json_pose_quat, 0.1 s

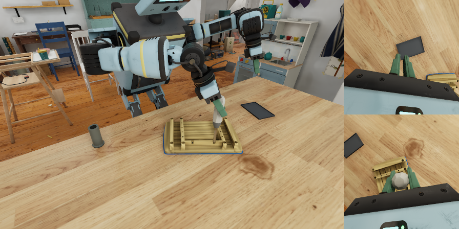R 678 -60 181, 33 41 -85, 78 -63 0, 30. L 529 340 195, 24 22 -95, 68 -73 0, 10. Base. Camera 1020 -490 506, -70 46 -55, 56 83 -1
{"right": {"position": [0.678, -0.060, 0.181], "rotation": [0.116, -0.868, -0.416, -0.247], "gripper": 0.030}, "left": {"position": [0.529, 0.340, 0.195], "rotation": [0.058, -0.918, -0.361, -0.151], "gripper": 0.010}, "base": [0.000, 0.000, 0.000]}

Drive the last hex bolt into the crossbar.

{"right": {"position": [0.678, -0.060, 0.176], "rotation": [0.119, -0.868, -0.415, -0.247], "gripper": 0.000}}
